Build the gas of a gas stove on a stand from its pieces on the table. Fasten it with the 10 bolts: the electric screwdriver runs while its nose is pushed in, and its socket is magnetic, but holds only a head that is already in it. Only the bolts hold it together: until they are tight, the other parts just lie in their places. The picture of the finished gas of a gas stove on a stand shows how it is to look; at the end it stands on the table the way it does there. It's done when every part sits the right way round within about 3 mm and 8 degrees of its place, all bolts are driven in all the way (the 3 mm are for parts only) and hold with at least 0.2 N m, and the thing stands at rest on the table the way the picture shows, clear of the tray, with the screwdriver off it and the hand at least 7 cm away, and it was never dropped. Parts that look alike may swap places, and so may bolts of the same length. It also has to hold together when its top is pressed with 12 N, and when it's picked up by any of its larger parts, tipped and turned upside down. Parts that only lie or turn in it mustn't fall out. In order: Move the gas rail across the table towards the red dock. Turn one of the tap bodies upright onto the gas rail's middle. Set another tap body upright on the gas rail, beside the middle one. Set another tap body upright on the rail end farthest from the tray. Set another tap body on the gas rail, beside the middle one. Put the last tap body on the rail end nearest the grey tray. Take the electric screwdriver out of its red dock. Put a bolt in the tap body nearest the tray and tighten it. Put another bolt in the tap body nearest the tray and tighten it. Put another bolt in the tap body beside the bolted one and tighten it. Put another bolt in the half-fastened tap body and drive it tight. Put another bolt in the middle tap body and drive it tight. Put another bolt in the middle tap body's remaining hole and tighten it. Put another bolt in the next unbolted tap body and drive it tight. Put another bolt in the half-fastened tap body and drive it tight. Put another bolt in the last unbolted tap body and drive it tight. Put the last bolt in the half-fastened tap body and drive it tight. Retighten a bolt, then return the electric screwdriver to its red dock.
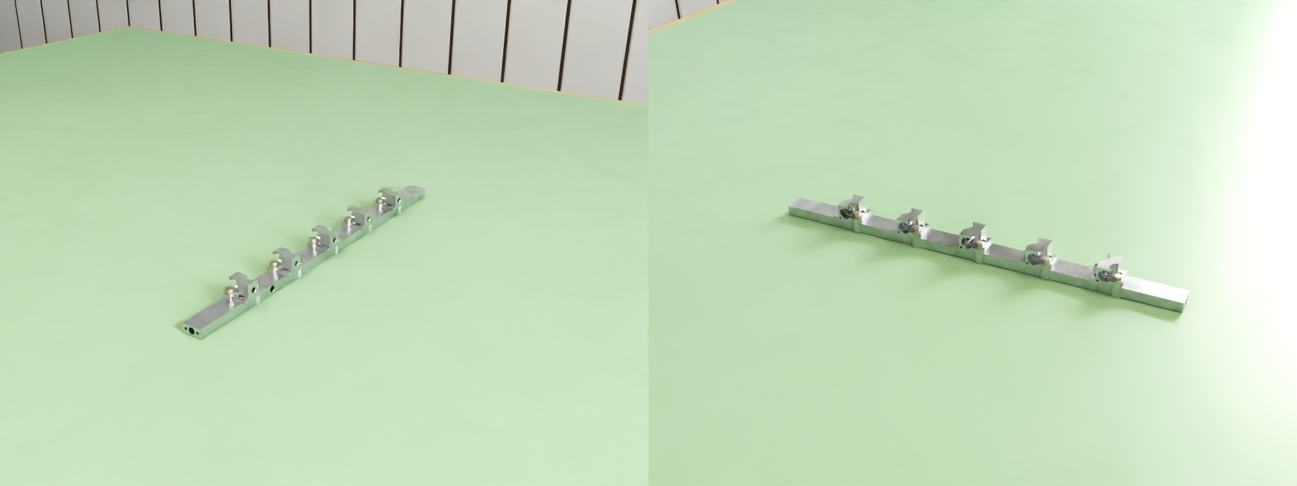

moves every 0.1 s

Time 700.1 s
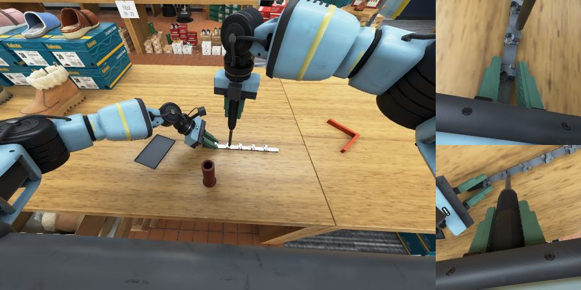C553 R513580339499600498598501478028e576526295 L500620341574567493491500400019e406559295

R500503500
R500503500
R500502499
R500499500
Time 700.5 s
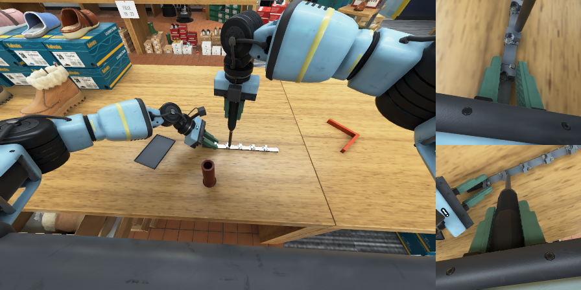C553 R513581339499600498598501478028e576527295 L500620341574567494491500400019e406559295

R500499500
hold
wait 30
R500498499
hold
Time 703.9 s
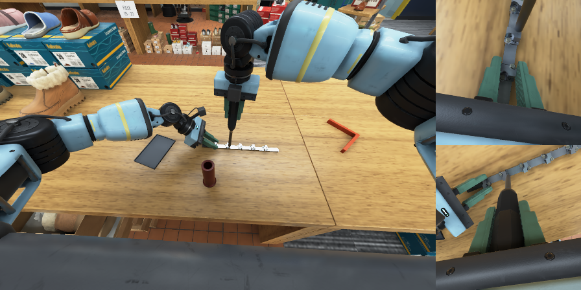C553 R513580339499600498598501478028e576527295 L500620341574567494491500400019e406559295

R500499499
R500501500
R500502500
R500499500
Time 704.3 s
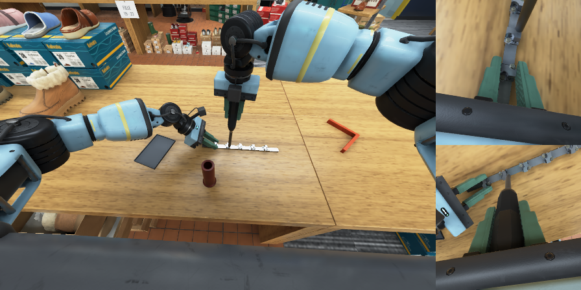C553 R513581339499600498598501478028e576527295 L500620341574567494491500400019e406559295

hold
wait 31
R501498500
R501499501
R500500501
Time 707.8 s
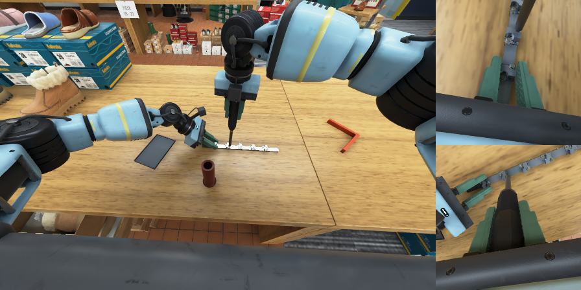C553 R513580339499600498598501478028e576527295 L500620341574567494491500400019e406559295

R500502500
R500502499
R500501499
R500501500
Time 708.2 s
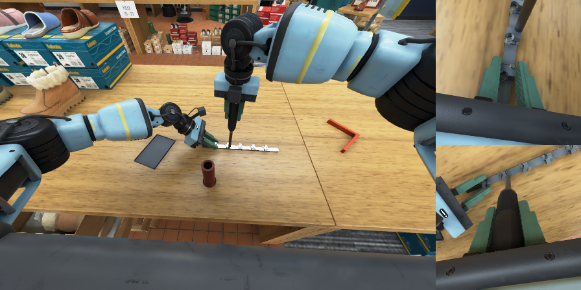C553 R513581339499600498598501478028e576527295 L500620341574567494491500400019e406559295

R500502500
R500502500
R500502500
R500499500
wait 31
R499498500
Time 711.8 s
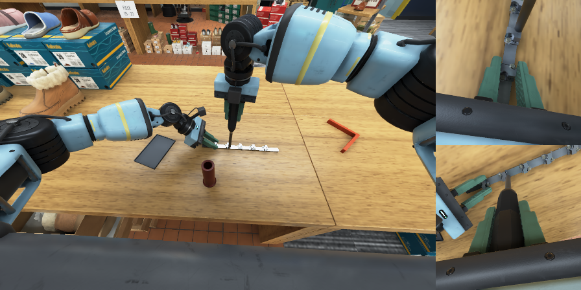C553 R513582339499600498598501478028e576528295 L500620341574567494491500400019e406559295

R498499501
R499500501
R499502501
hold
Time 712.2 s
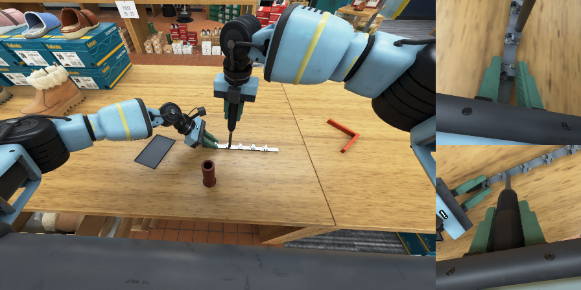C553 R513582339499600497598500478028e575528295 L500620341574568494491500400019e406559295

R500499500 L500500500
hold
hold
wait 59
R500502500
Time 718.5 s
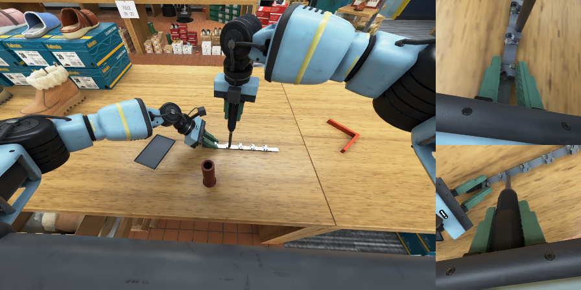C553 R513582339499600498598500478028e576528295 L500620341573568494491500400019e406559295

R501504500
R501506500
R501506500
R501505500
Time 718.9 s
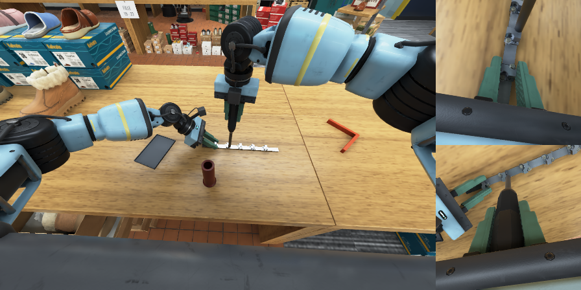C553 R513583339499600498598501478027e576528295 L500620341574568494491500400019e406559295

R501506500
hold
R501505500
R501506500
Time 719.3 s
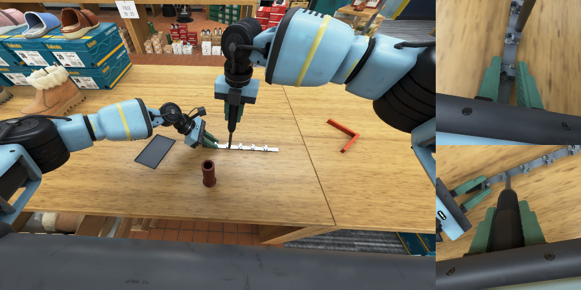C553 R513583339499600498598501478028e576528295 L500620341574567494491500400019e406559295

hold
R501506500
hold
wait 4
R501506500e501514501
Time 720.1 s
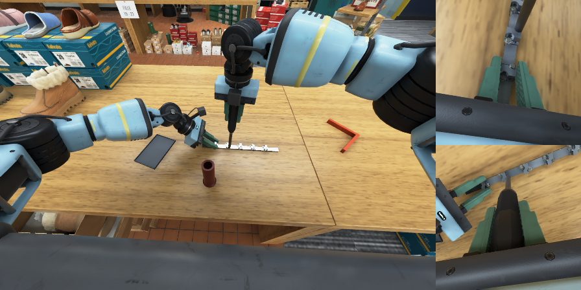C553 R513584339499600498598501478028e576529295 L500621341574567494491500400019e406560295

hold
R501507501500500500500
hold
hold
R501506500
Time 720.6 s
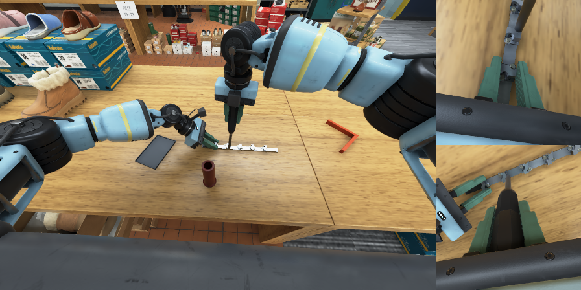C553 R513585340499600498598501478028e576533296 L500622342574567494491500400019e407560295

R501502500
R502497500
R501492500
R501487500
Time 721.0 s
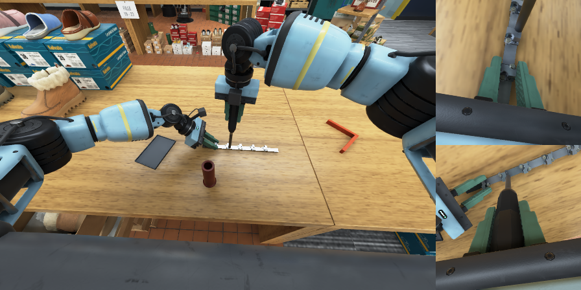C553 R513583339499600498598501478028e577532295 L500622341574567493491500400019e406560295

R499476500
R499470499
R499463500
R499456502
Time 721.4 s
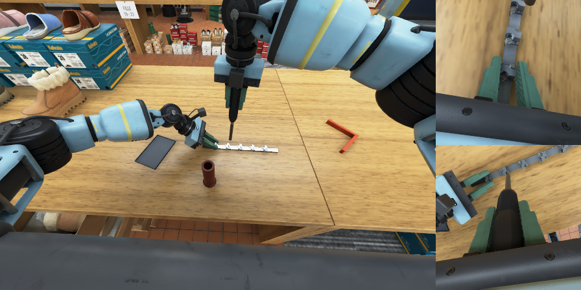C553 R513569340499600498598501478028e575526295 L500622342574567494491500400019e406560295

R499455501
R500459499 L500500500500500500515
R501468499 L500500500500500500513
R500478500 L500499500
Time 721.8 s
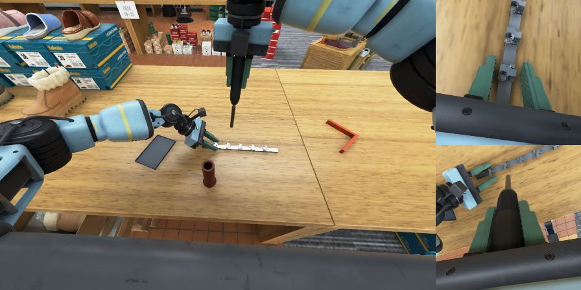C553 R513553340499600498598501478028e572517293 L500622342573568494491500400032e406560295

R500490501 L498491500500500501500
R500497500 L495481500500500502500
L488471500501500506500
L480465498501500512500
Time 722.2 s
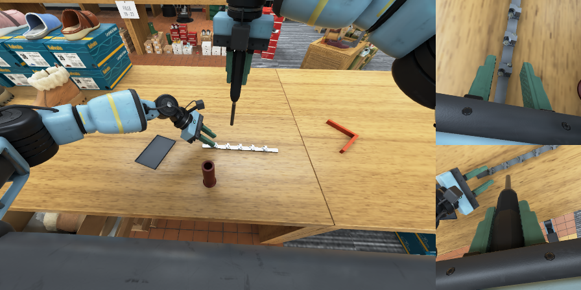C553 R513551340499600498598501478028e571516293 L496612342569572494491501400032e404554295

R500499500 L468467497501500515500
L457474496501500516500
L450480495501500515500e478467489
L448483494501500515500
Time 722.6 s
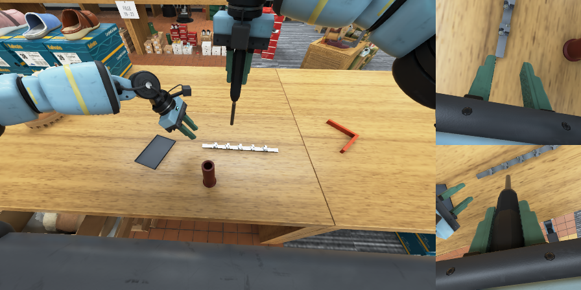C553 R513551339499600498598501478028e571515293 L477600340551586496492501400032e395536292

L448484493500500515500
L449483494501501515500
L448484495501501515500e483479484
L448484495501500515500
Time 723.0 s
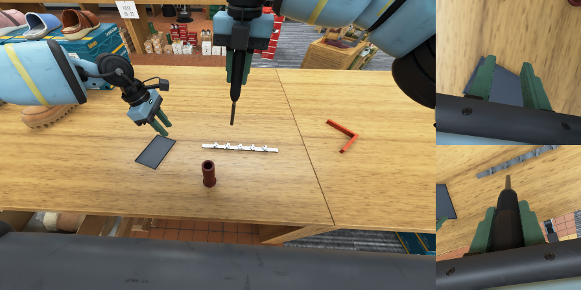C553 R513551340499600498598501478028e571516293 L455594338530595498492501400032e386528285

L448483496501500515500
L448485494500500516500
L449482495500500515500e488486484
L452483495500501514500
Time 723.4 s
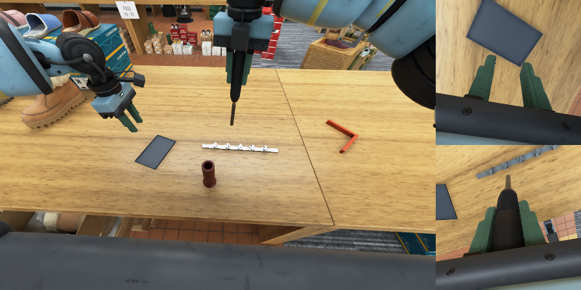C553 R513551340499600498598501478028e571516293 L432586335509600499492500400032e379521277

L463487495501501511500
L476491497501500507500
L488496499500500504500
hold
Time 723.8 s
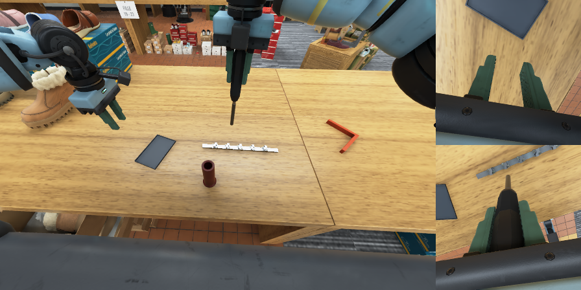C553 R513551340499600498598501478028e571516293 L423583334500600500492500400032e376519273

L500500500
hold
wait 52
R499499497
R495499490
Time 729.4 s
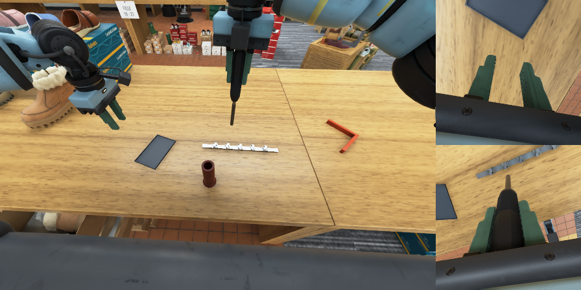C553 R513551340499600498598501478028e571516293 L423583334500600500491500400032e376519273

R490499480
R483498469
R478498460
R477498456
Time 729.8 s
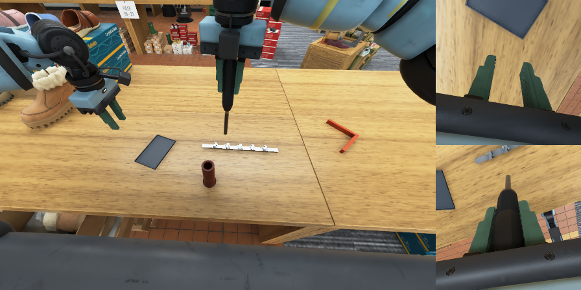C553 R506551327499600499598501478028e573515292 L423583334500600500491500400032e376519273

R478498456
R477498456
R478500460
R483504471e491495499
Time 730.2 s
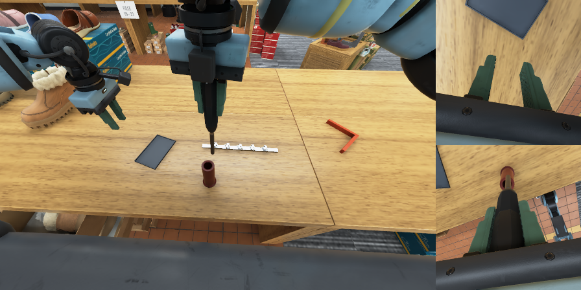C553 R496551308499600499598501478028e570513292 L423583334500600500491500400032e376519273

R489509483
R495513492
R499516498
R501517500
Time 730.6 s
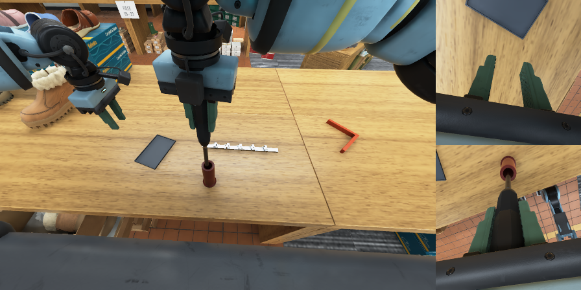C553 R493556303499600498598501478028e569514293 L423582334500600500491500400032e376519273

R501519500
R500525501
R500530501
R500533501
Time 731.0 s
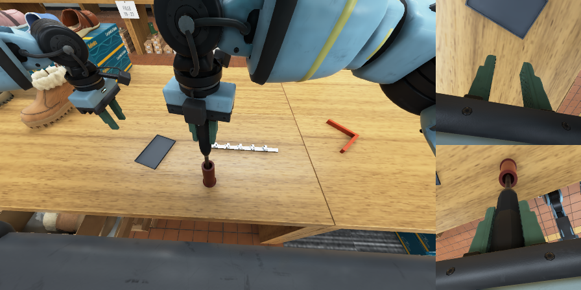C553 R493567303499600498598501478028e570520294 L423582334500600500491500400032e376519273

R500534501
R500531500
R500525499
R500518499
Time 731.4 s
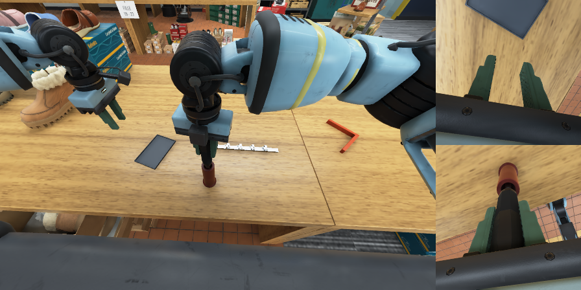C553 R493581303499600498598501478028e571527296 L423582334500600500491500400032e376519273

R500512500
R501509500
R500507500
hold
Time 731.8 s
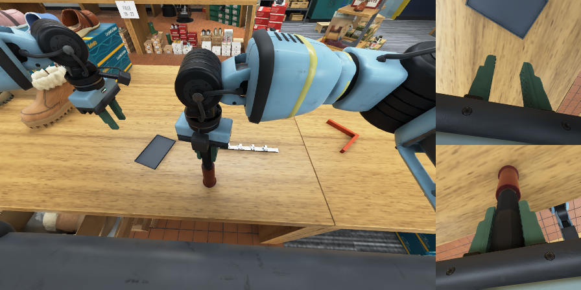C553 R493585304499600499598501478028e571529296 L423582334500600500491500400032e376519273

hold
hold
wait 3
R500503498499500500523
hold
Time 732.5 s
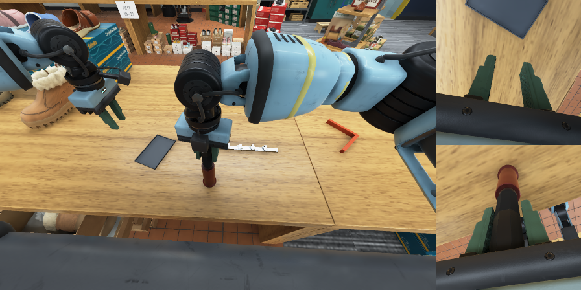C553 R493586303499600498598500478040e571530296 L423582334500600500491500400032e376519273

hold
hold
R500499500
R500492501
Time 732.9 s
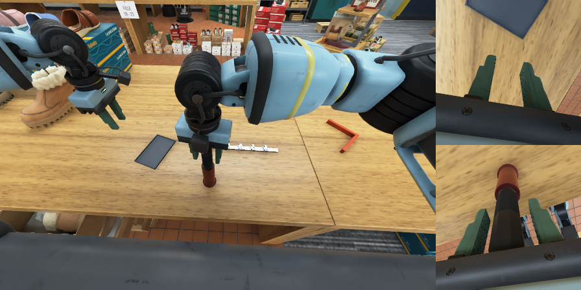C553 R493585303499600498598500478051e571530296 L423582334500600500491500400032e376519273

R500483501
R500469500
R500458500
R499454500
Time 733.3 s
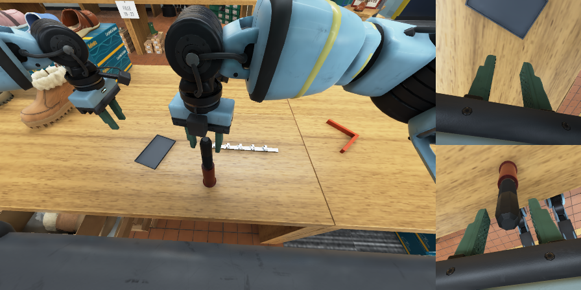C553 R493570304499600498598501478051e571523295 L423582334500600500491500400032e376519273

R499456501
R500465500
R501478499
R501489500
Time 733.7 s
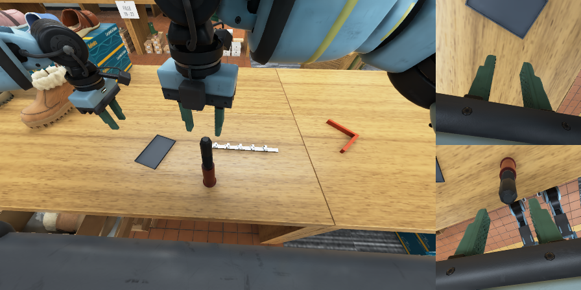C553 R494557303499600498598501478051e569516293 L423582334500600500491500400032e376519273

hold
hold
hold
hold
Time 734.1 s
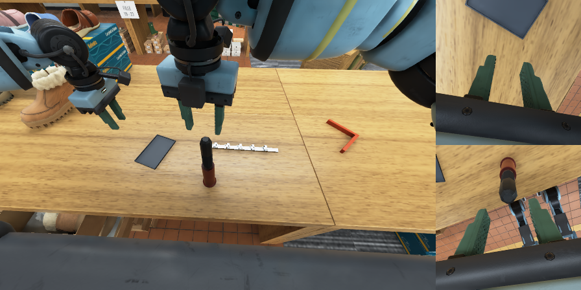C553 R493557304499600498598501478051e569515293 L423582334500600500491500400032e376519273

hold
hold
hold
hold
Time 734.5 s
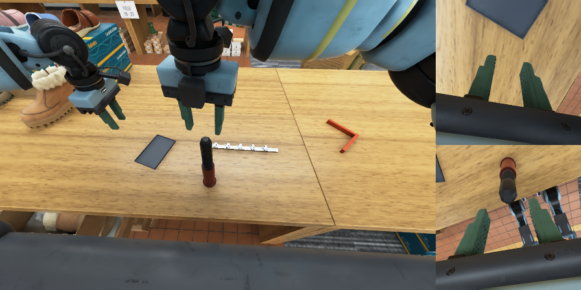C553 R493557304499600498598501478051e569515293 L423582334500600500491500400032e376519273

done
